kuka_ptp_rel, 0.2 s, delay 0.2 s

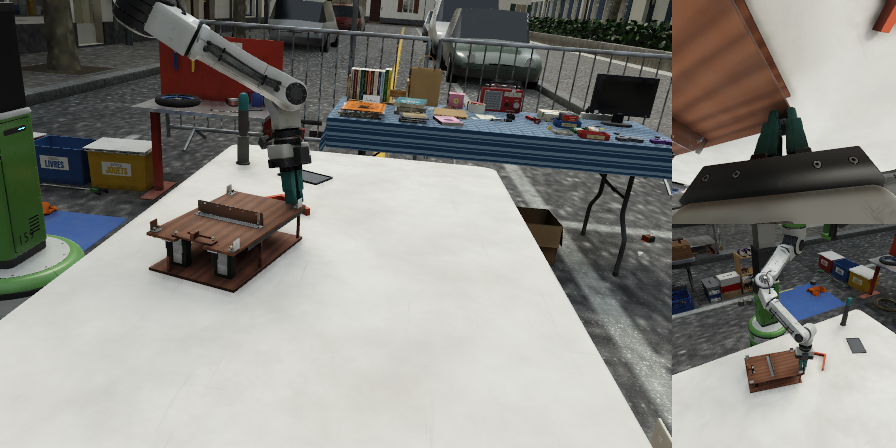R joints 61 76 -115 76 -116 58 -123, 829 -215 856, 19 -19 -96, 47 88 -8, 12. Torso joints 549. Base. Camera 1058 -1394 1266, -10 93 -36, 99 13 7

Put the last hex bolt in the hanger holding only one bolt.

PTP_REL {A1 0.48, A2 1.30, A3 0.31, A4 1.65, A5 0.65, A6 0.84, A7 0.42}
GRIP(40.1)
